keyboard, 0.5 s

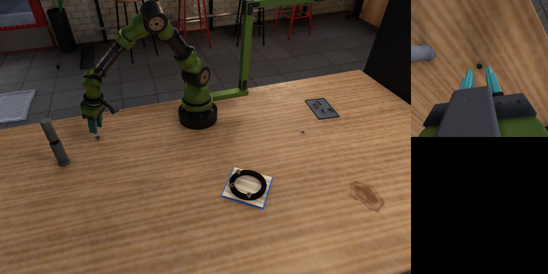R -450 718 913, -22 97 5, 20 0 98, 30. Camera 782, -1 65 76, 100 2 0

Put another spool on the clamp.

> a5 f27
